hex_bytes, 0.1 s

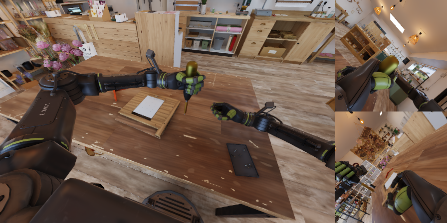R 209 392 357, -97 4 -24, -24 0 97, 6, tips 18 32 107, 18 62 108, 7 44 74, -10 40 66, -22 39 59. L 100 202 287, 38 -9 -92, -90 19 -39, 0, tips 36 -66 101, 19 -35 72, 5 -33 72, -9 -29 69, -20 -28 67. Base. Head 17 47. Camera 540, 0 73 68, 100 0 0

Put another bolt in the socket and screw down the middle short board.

7D38327938057B47F1F0F8008008008008008008008008008008008008008008007757F971A8947E4810FEB800800800800800800800800800800800800800800800800800800800800
